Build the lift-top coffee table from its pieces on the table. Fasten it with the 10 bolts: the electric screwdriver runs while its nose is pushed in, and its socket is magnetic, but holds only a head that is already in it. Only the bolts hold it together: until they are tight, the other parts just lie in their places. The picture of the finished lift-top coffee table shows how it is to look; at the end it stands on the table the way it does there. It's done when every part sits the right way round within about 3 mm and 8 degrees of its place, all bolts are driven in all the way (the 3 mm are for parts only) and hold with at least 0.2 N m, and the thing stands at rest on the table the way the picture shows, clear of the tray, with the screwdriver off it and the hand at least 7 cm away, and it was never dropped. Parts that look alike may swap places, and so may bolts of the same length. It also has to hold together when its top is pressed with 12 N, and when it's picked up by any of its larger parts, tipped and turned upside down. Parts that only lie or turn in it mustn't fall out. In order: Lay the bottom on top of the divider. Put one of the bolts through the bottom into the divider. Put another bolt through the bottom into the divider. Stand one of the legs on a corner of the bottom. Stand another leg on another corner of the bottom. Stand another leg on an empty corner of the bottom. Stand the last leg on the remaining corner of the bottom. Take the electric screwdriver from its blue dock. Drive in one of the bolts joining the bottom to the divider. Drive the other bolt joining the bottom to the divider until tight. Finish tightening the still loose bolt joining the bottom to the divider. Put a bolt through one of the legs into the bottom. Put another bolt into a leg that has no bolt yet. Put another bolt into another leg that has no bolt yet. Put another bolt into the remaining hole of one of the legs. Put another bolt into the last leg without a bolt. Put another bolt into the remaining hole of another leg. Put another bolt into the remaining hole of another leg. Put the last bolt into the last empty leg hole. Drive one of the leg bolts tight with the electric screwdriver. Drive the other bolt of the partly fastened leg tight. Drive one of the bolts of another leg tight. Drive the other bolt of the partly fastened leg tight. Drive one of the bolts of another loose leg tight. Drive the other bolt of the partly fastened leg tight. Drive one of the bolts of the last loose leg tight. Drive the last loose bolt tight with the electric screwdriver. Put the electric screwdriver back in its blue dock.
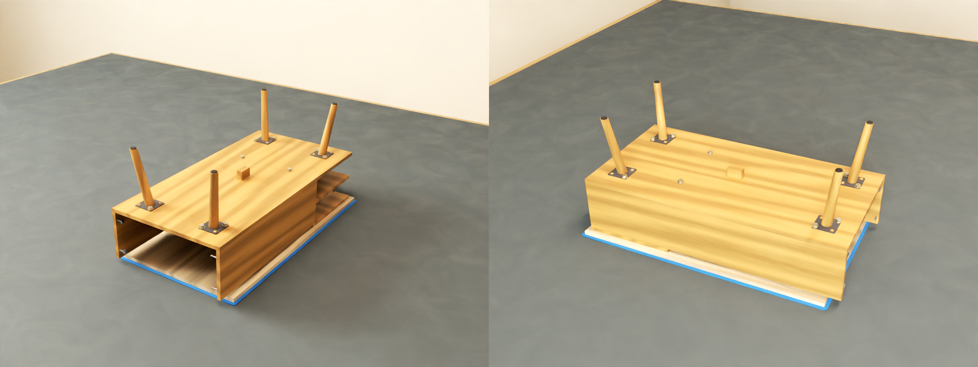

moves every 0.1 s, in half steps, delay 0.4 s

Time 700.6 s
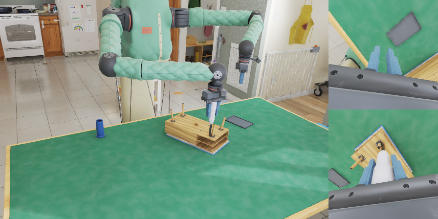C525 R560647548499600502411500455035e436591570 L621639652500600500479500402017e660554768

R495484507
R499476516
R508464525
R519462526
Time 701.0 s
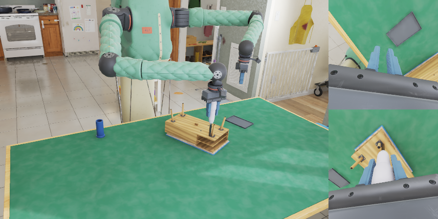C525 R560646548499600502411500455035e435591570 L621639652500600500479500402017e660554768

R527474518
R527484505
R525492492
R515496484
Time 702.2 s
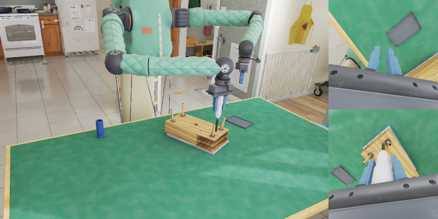C525 R568640550499600502411500455035e443588571 L621639652500600500479500402017e660554768

hold
hold
hold
hold
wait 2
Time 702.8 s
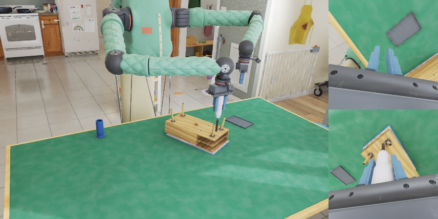C525 R568640550499600502411500455035e443588571 L621639652500600500479500402017e660554768

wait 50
R496498500
R495500498
R492502497
R492504497
R492506497
R493506499
R496504500
R496506500
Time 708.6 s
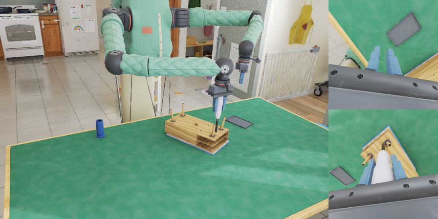C525 R568641549499600502411500455035e443588571 L621639652500600500479500402017e660554768

R496506502
R496506502
R498504501
R497508499
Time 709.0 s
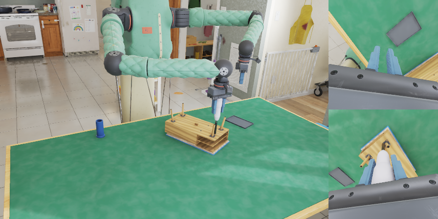C525 R567643548499600502411500455035e442589571 L621639652500600500479500402017e660554768

R497508499
R497508499
R496508502
R496508502
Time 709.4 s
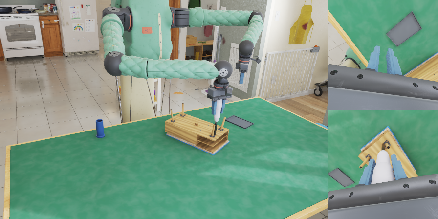C525 R567644548499600502411500455035e442590571 L621639652500600500479500402017e660554768

R496508502
hold
hold
R498506501
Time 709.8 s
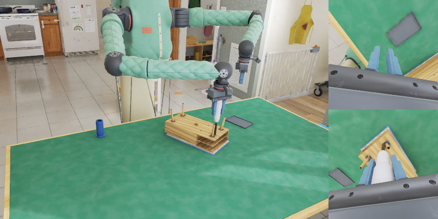C525 R567645548499600502411500455035e442590571 L621639652500600500479500402017e660554768

hold
hold
hold
hold
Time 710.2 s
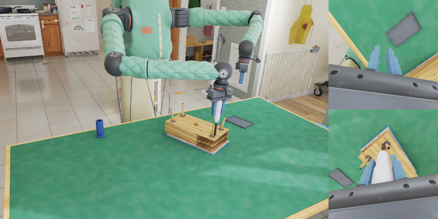C525 R567645548499600502411500455035e442590571 L621639652500600500479500402017e660554768

hold
hold
hold
R496506502
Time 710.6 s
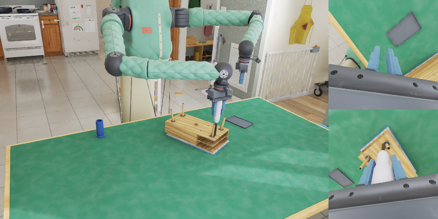C525 R567646548499600502411500455035e442590571 L621639652500600500479500402017e660554768

hold
hold
R498506501
hold
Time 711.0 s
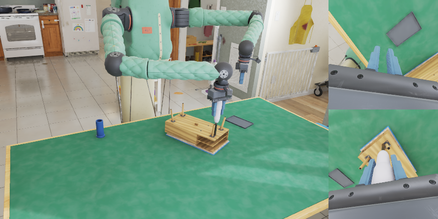C525 R567646548499600502411500455035e442590571 L621639652500600500479500402017e660554768

hold
hold
hold
hold
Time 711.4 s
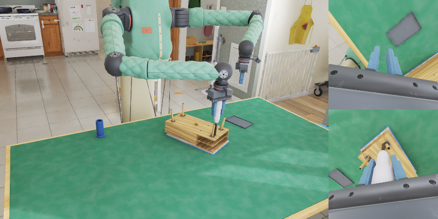C525 R567646548499600502411500455035e442590571 L621639652500600500479500402017e660554768

hold
hold
hold
R496506502
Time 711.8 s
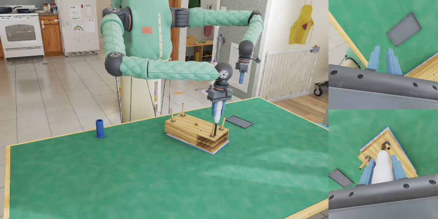C525 R567646548499600502411500455035e443590571 L621639652500600500479500402017e660554768

hold
hold
hold
R497506499
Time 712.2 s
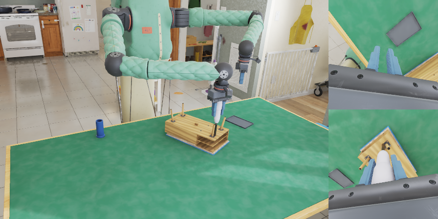C525 R567646548499600502411500455035e443590571 L621639652500600500479500402017e660554768

hold
R496506502
R496506502
hold
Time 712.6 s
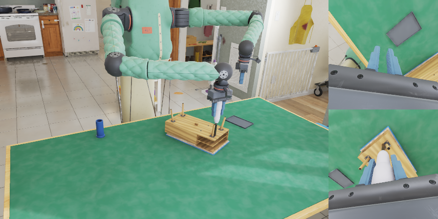C525 R567646548499600502411500455035e442590571 L621639652500600500479500402017e660554768

hold
hold
hold
hold
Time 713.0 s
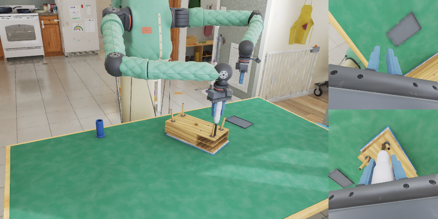C525 R567647548499600502411500455035e442591571 L621639652500600500479500402017e660554768

hold
hold
hold
hold
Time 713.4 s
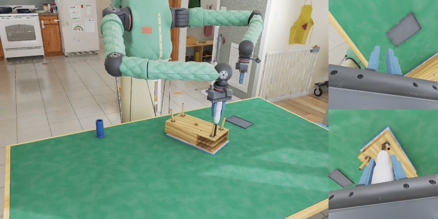C525 R567647548499600502411500455035e442591571 L621639652500600500479500402017e660554768

hold
hold
hold
hold
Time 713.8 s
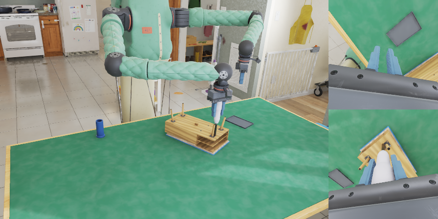C525 R567647548499600502411500454035e442591571 L621639652500600500479500402017e660554768

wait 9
R496502502
R496498500
R498490501500498500500
R501482502498492501500
R510470511497476499500
R520452519499456498500
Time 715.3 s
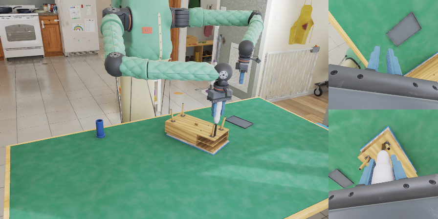C525 R567647548499600502411500455035e442591571 L621639652500600500479500402017e660554768

R528454531499434498500
R532466540500418500500
R530484543500418500500
R526498541500430500500
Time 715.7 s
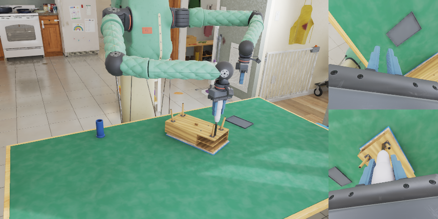C525 R568644549499600502415500448035e443589571 L621639651500600500479500402017e660554768

R515508531500452500500
R507510523502474499500
R500504513502490499500
R496500506500496500500
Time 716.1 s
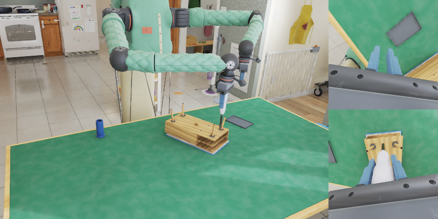C525 R576638557498600500460500408035e450583571 L621639652500600500479500402017e660554768

hold
hold
hold
hold
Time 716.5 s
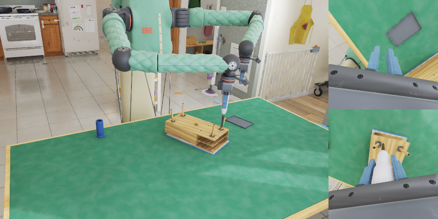C525 R577640561498600501477500403035e451584572 L621639652500600500479500402017e660554768

hold
hold
hold
hold
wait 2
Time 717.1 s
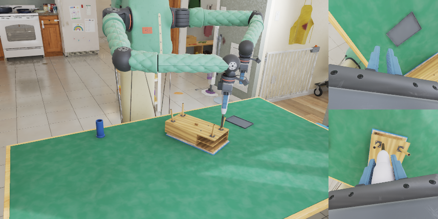C525 R577640561498600500477500403035e451584572 L621639652500600500479500402017e660554768

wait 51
R499496503
R499498503
R498500505
R498502505
R501504506
R501504506
R499504507
R497506504
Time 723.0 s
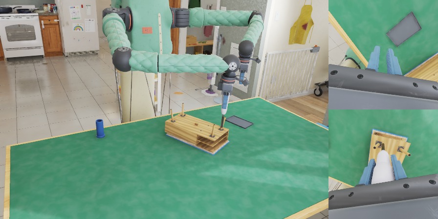C525 R578641562498600500477500403035e452584572 L621639652500600500479500402017e660554768

R498506501
R498504501
R499504503
R498506501
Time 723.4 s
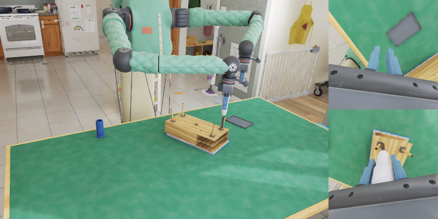C525 R578643563498600500477500403035e452585572 L621639652500600500479500402017e660554768

R498508501
R496508502
R498510501
R497510499
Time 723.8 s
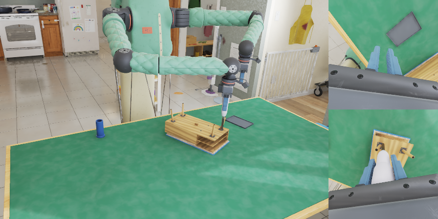C525 R579644563498600501477500403035e453586573 L621639652500600500479500402017e660554768

hold
R496506502
R496506502
R496508502
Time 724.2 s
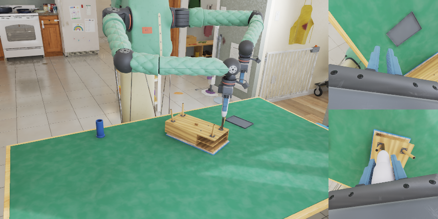C525 R579645563498600501477500403035e453586573 L621639652500600500479500402017e660554768

hold
hold
hold
hold
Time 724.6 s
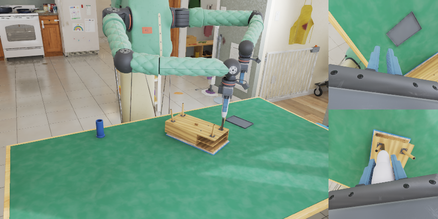C525 R579646563498600500477500403035e453586573 L621639652500600500479500402017e660554768

hold
hold
hold
R498506501
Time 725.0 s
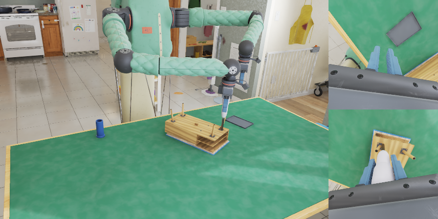C525 R579646563498600500477500403035e453586573 L621639652500600500479500402017e660554768

hold
R496506502
R496508502
hold
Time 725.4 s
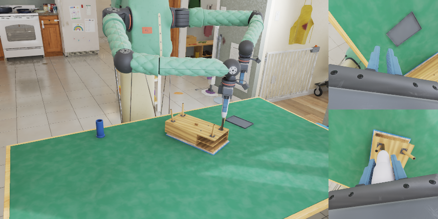C525 R579646563498600500477500403035e453586573 L621639652500600500479500402017e660554768

hold
hold
R496506500
hold
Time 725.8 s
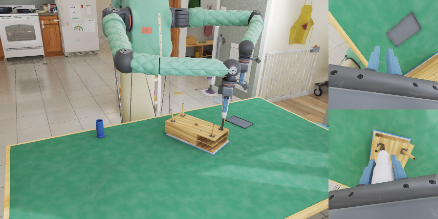C525 R579646563498600500477500403035e453587573 L621639652500600500479500402017e660554768

hold
R496506502
hold
hold
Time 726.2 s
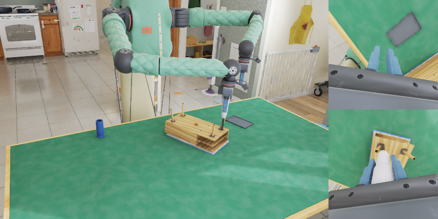C525 R579646563498600501477500403035e453587573 L621639652500600500479500402017e660554768

R496508502
hold
hold
hold
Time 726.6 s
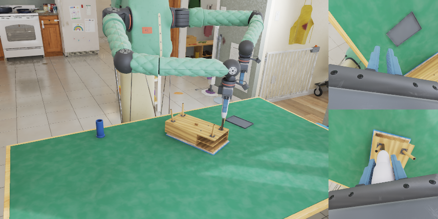C525 R579646563498600501477500403035e453587573 L621639652500600500479500402017e660554768

hold
hold
hold
hold
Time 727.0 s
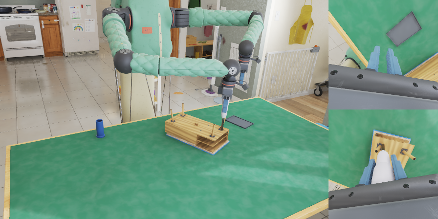C525 R579646563498600500477500403035e453587573 L621639652500600500479500402017e660554768

R498508501
hold
R496506502
hold
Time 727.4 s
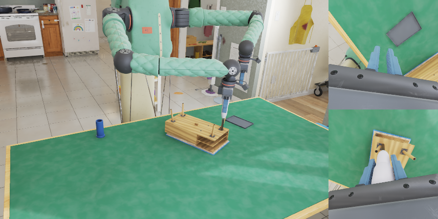C525 R579647563498600500477500403035e453587573 L621639652500600500479500402017e660554768

hold
hold
hold
hold
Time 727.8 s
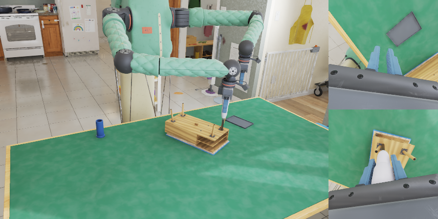C525 R579647563498600500477500403035e453587573 L621639652500600500479500402017e660554768

hold
hold
hold
hold
